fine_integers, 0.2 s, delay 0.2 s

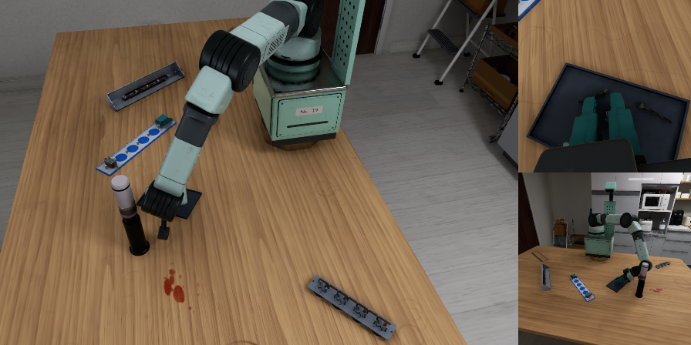R 399 220 30, -2 -75 -66, -100 3 0, 13. Camera 345 1025 859, -17 -70 -70, -98 22 2
39888,22015,3018,16898,-17362,7621,1315

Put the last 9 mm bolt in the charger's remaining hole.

39828,22016,2565,16903,-17303,7651,1315
